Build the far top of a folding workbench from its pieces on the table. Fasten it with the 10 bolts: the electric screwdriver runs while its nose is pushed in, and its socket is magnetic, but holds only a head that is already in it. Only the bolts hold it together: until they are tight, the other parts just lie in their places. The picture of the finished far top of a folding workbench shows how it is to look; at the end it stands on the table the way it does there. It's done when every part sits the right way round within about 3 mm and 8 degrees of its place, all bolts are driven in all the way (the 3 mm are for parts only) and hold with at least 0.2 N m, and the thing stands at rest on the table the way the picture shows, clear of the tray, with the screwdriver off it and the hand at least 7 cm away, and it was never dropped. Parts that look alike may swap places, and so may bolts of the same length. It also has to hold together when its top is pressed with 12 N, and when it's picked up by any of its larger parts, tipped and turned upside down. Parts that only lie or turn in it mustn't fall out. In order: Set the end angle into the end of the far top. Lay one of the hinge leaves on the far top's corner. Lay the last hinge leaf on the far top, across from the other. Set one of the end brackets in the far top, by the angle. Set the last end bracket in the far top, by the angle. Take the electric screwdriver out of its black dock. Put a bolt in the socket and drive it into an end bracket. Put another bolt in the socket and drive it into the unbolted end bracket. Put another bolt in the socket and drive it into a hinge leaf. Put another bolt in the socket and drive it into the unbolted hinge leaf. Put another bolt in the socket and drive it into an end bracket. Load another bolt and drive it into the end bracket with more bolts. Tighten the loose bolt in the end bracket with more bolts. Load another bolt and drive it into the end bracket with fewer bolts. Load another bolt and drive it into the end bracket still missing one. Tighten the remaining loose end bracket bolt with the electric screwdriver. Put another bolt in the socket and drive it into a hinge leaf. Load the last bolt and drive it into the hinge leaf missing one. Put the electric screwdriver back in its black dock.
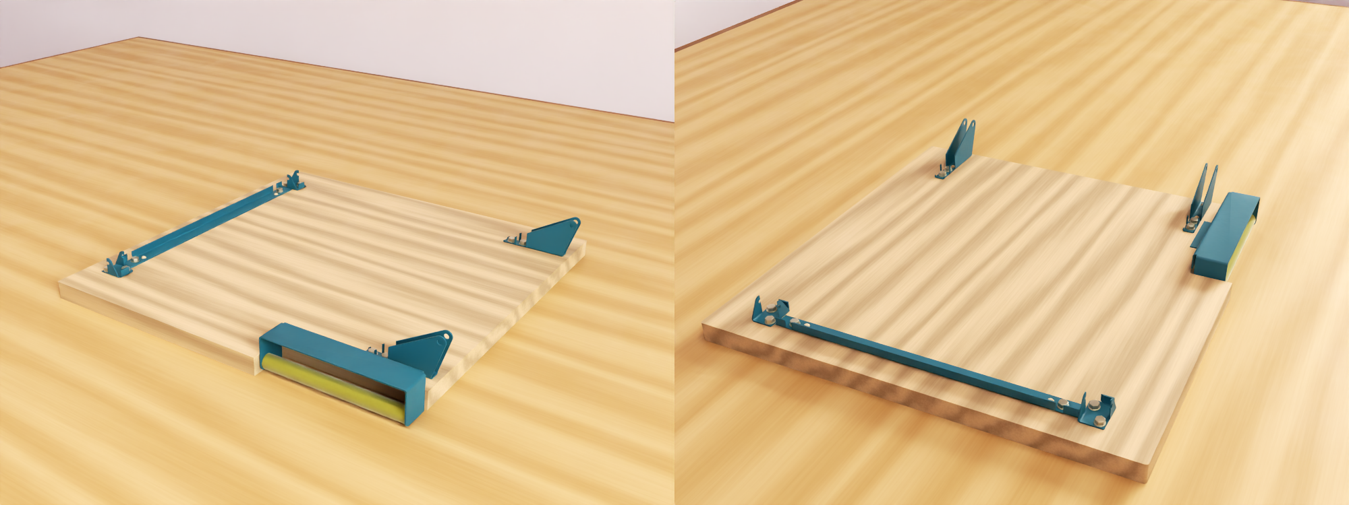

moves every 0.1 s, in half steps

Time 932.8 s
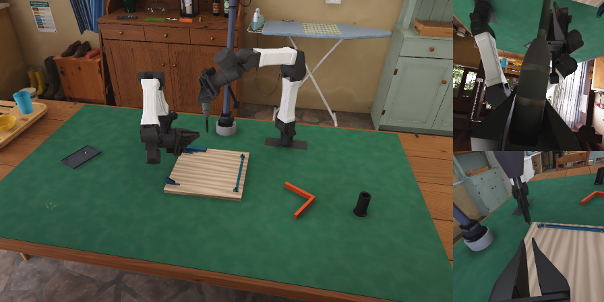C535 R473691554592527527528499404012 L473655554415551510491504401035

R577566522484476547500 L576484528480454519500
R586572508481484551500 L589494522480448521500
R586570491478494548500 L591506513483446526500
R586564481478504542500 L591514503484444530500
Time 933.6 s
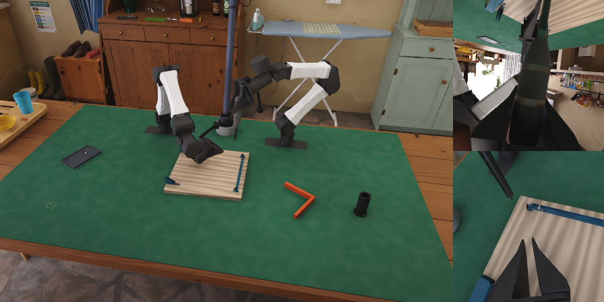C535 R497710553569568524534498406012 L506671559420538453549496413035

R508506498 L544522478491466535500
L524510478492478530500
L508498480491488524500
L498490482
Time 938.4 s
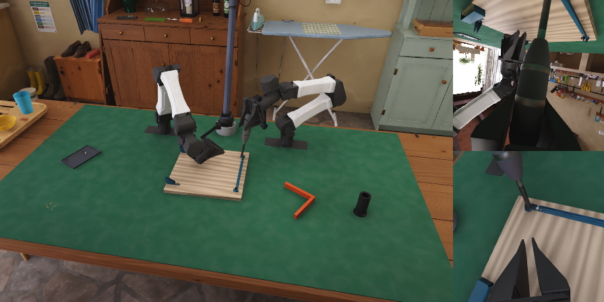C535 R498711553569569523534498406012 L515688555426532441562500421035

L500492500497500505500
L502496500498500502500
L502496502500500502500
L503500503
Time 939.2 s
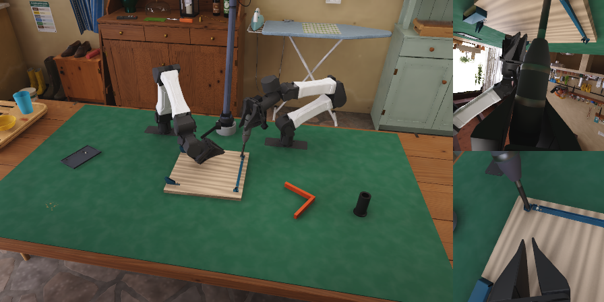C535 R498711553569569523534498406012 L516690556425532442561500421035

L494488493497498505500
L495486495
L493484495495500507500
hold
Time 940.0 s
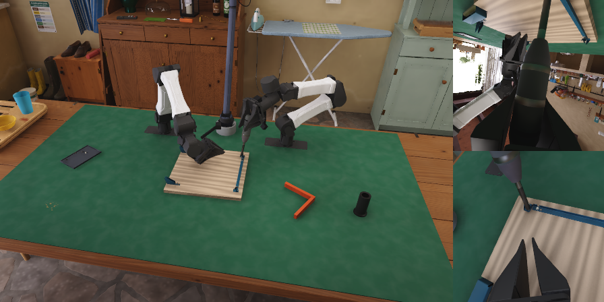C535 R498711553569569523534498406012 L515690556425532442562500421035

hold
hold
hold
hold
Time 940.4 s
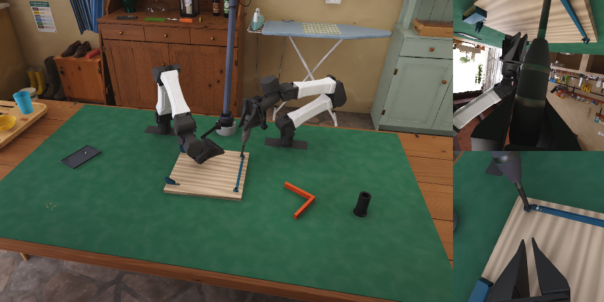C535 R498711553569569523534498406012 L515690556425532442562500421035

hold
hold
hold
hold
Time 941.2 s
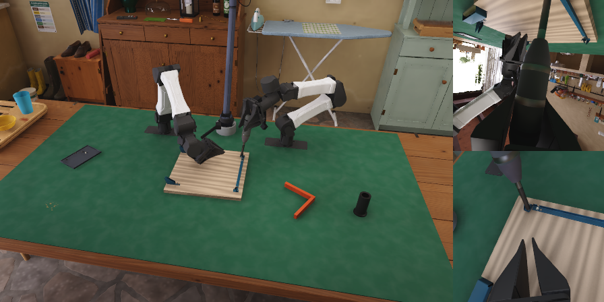C535 R498711553569569523534498406012 L515690556425532442562500421035

hold
hold
hold
hold
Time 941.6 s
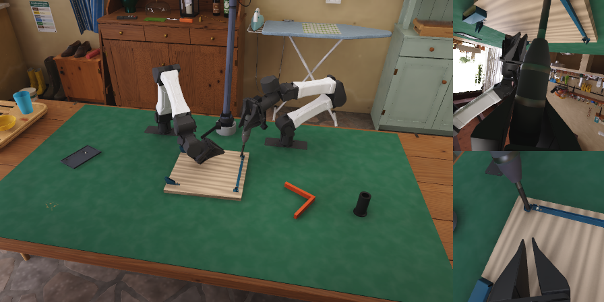C535 R498711553569569523534498406012 L515690556425532442562500421035

hold
hold
hold
hold
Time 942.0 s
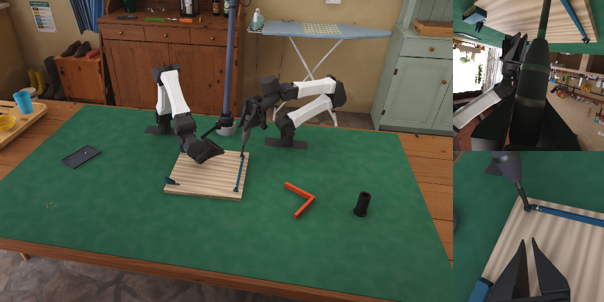C535 R498711553569569523534498406012 L515690556425532442562500421035

hold
hold
hold
hold
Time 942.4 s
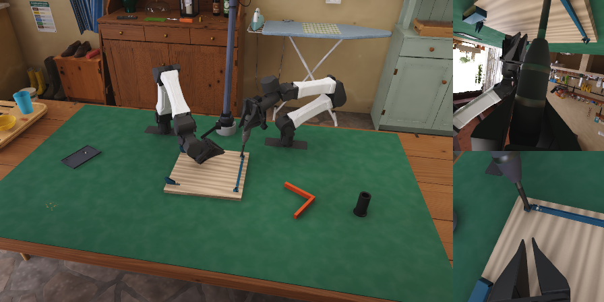C535 R498711553569569523534498406012 L515690556425532442562500421035

hold
hold
hold
hold
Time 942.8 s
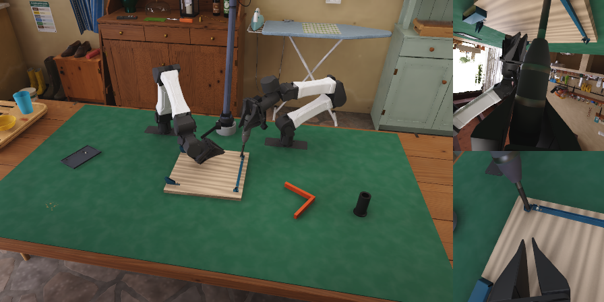C535 R498711553569569523534498406012 L515690555425532442562500421035

hold
hold
hold
hold
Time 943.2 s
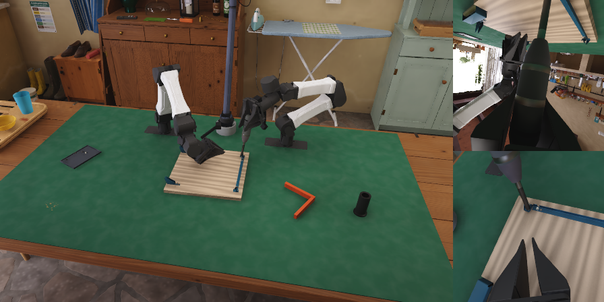C535 R498711553569569523534498406012 L515690555425532442562500421035

hold
hold
hold
hold
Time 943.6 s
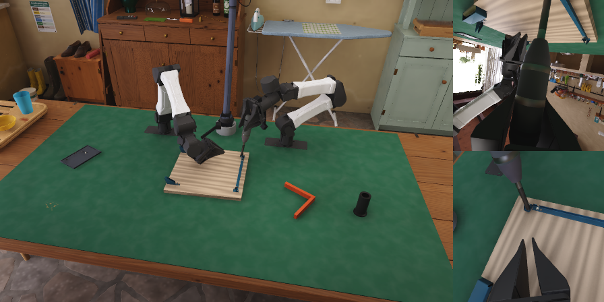C535 R498711553569569523534498406012 L515690555425532442562500421035

hold
hold
L495480495
L490466494494500511500
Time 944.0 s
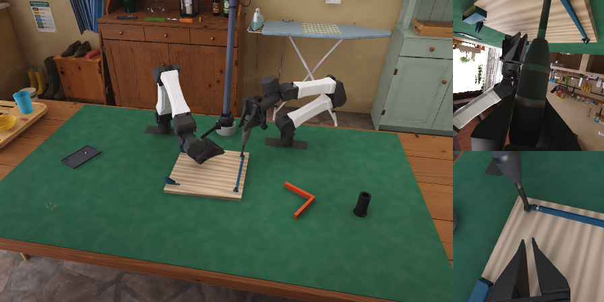C535 R498711553569569523534498406012 L515690555425532442562500421035

L488454492493498516500
L489448488491496516500
L491448486489494517500
L489450488
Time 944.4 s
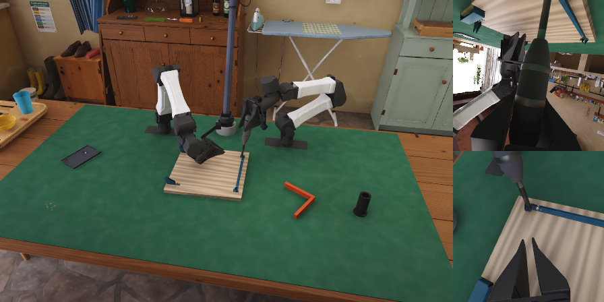C535 R498711553569569523534498406012 L515690555426532441563500422035

L491456488491496516500
L490462490
L490470494492498512500
L490480500496502511500
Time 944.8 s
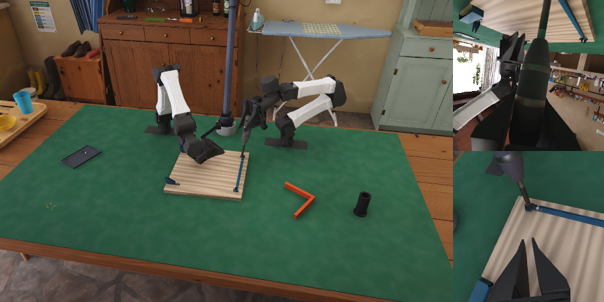C535 R498711553569569523534498406012 L516690555426532440563500422035

L489484506500504510500
L488488509502506508500
L489486506
L489486506502504510500
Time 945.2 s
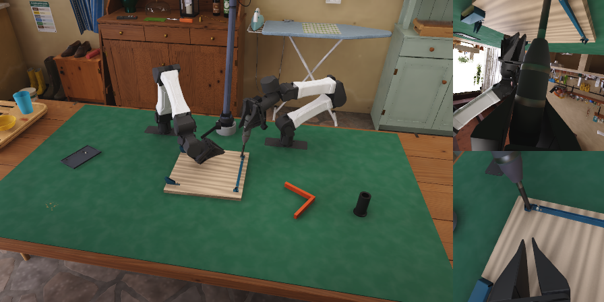C535 R498711553569569523534498406012 L515690556426532442562500421035

hold
L488488509502506510500
L486488511
L486488511504506509500
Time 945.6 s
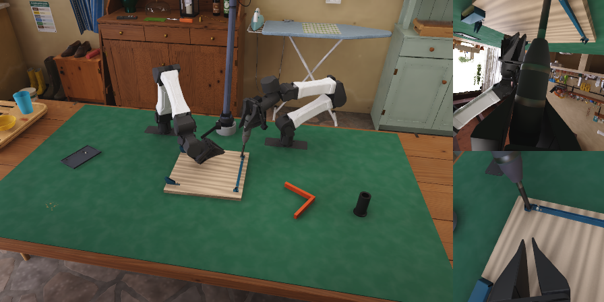C535 R498711553569569523534498406012 L515690556425532442562500421035

hold
hold
hold
L492486502500502508500
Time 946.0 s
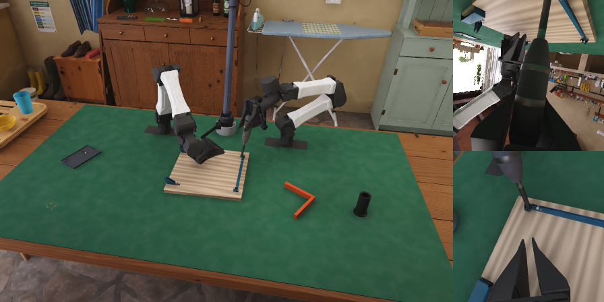C535 R498711553569569523534498406012 L515690556425532442562500421035

L497486495497498505500
L497486495497498505500
hold
hold
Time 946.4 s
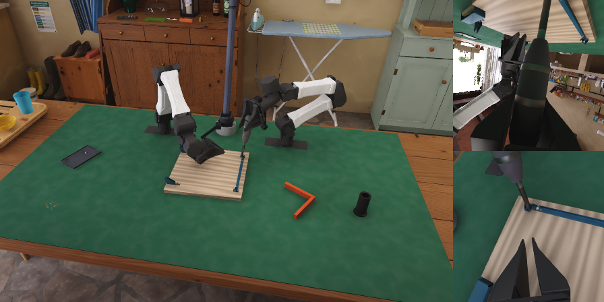C535 R498711553569569523534498406012 L516690555426532441562500422035

hold
hold
hold
hold
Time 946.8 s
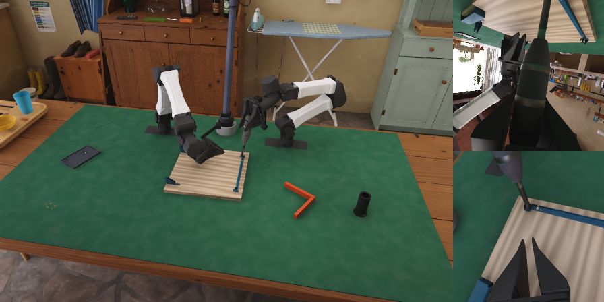C535 R498711553569569523534498406012 L516690555426532441562500422035

hold
hold
hold
hold
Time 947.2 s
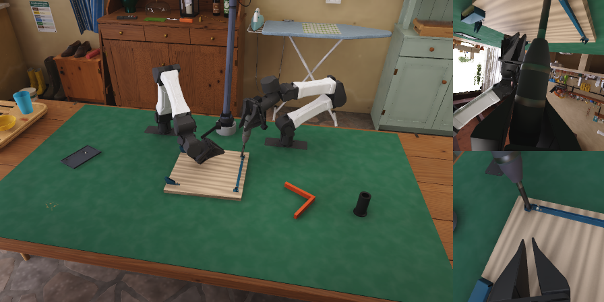C535 R498711553569569523534498406012 L516690555426532441562500422035

hold
hold
hold
hold
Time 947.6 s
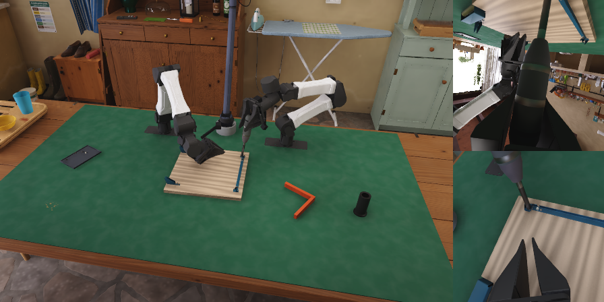C535 R498711553569569523534498406012 L516690555426532441562500422035

hold
hold
hold
hold
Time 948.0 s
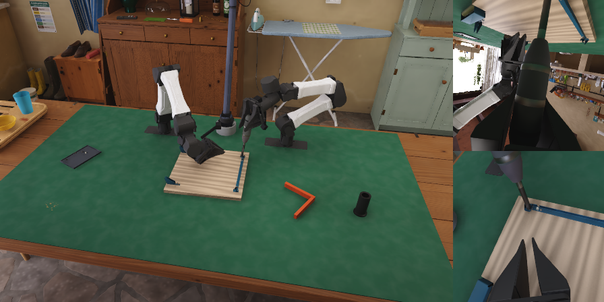C535 R498711553569569523534498406012 L516690555426532441562500422035

hold
hold
hold
hold
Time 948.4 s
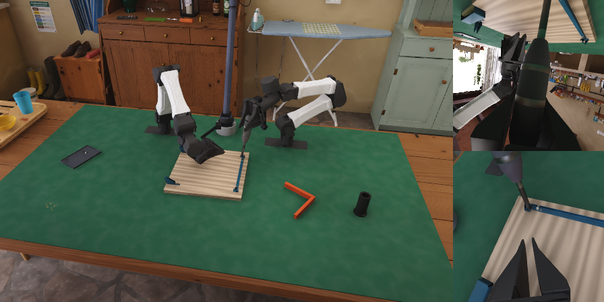C535 R498711553569569523534498406012 L516690555426532441562500422035

hold
hold
hold
hold
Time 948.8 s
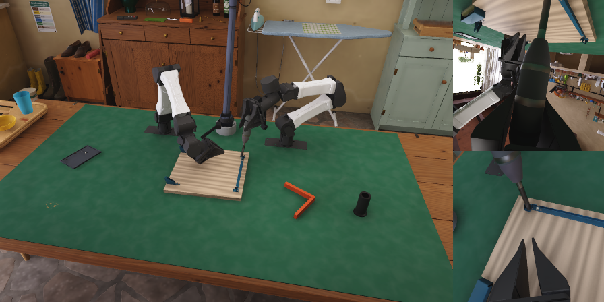C535 R498711553569569523534498406012 L516690555426532441562500422035

hold
hold
hold
hold
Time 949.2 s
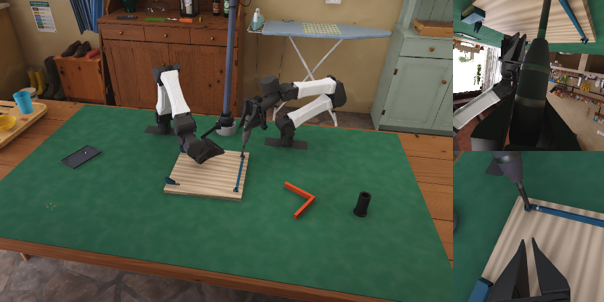C535 R498711553569569523534498406012 L516690555426532441562500422035

hold
hold
hold
hold
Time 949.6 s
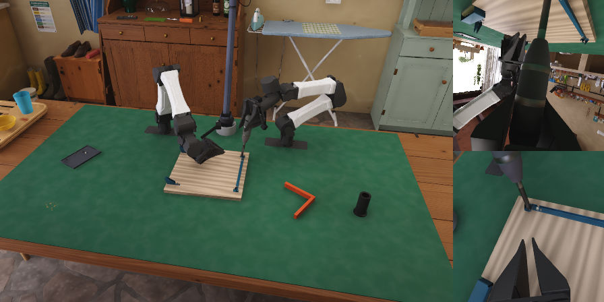C535 R498711553569569523534498406012 L516690555426532441562500422035

hold
hold
hold
hold
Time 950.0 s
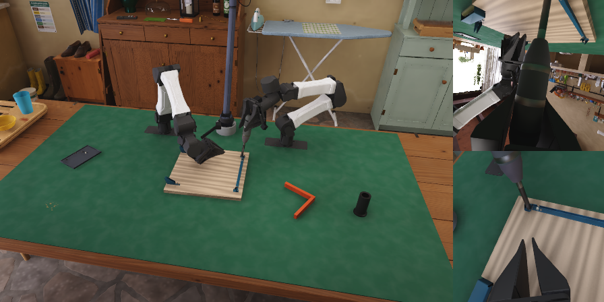C535 R498711553569569523534498406012 L516690555426532441562500422035

hold
hold
hold
L492488493500498502500
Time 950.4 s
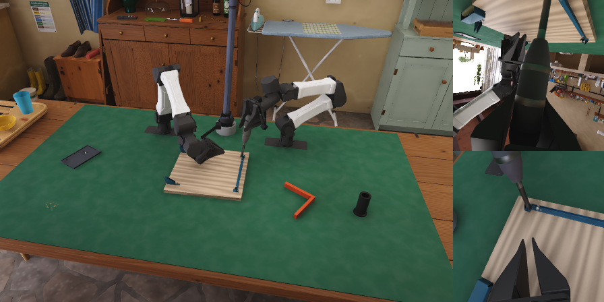C535 R498711553569569523534498406012 L516690555426532441562500422035

L482490485507498496500
L475490479514498489500
L470492474517500486500
L472494473518500488500
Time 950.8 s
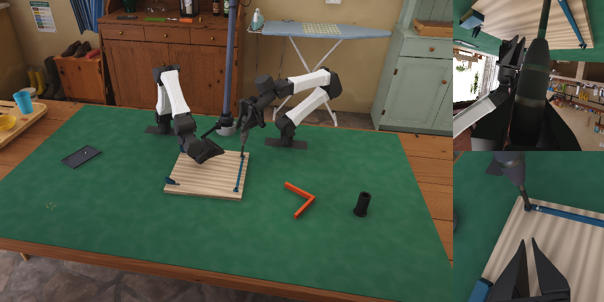C535 R498711553569569523534498406012 L512690552430544444563501422035

L476494477514500491500
L482492483509498496500
L488492490
L493492495
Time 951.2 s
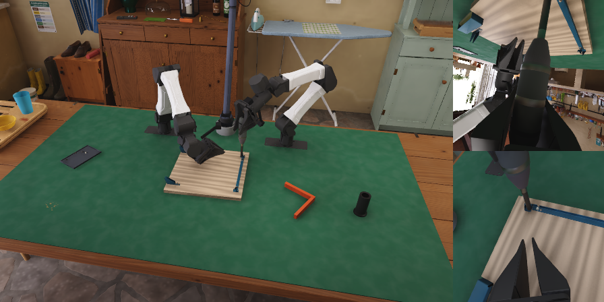C535 R498711553569569523534498406012 L511690550432550446563502423035

hold
hold
hold
hold
